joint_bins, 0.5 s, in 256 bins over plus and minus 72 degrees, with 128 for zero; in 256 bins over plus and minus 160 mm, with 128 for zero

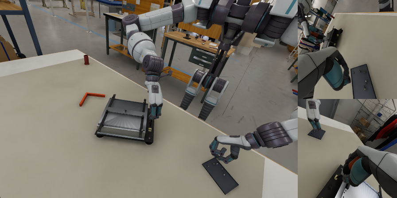R joints 65 50 -82 111 51 -47 23, 593 -89 150, 0 -1 -100, 71 71 0, 21, tips 21 34 153, 34 78 154, 9 73 154. L joints 81 65 -113 108 93 -21 -70, 537 275 69, 38 6 -92, 4 100 8, 0, tips 24 -49 133, 28 -65 136, 9 -55 81. Torso joints 569. Base. Camera 1074 167 652, -68 -42 -60, -61 78 15

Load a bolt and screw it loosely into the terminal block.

129 127 128 128 130 127 126 13 128 128 128 128 128 128 128 128 128 107 134 150 141 40 125 208 0 128 128 128 128 128 128 128 128 128 128 128 128 128
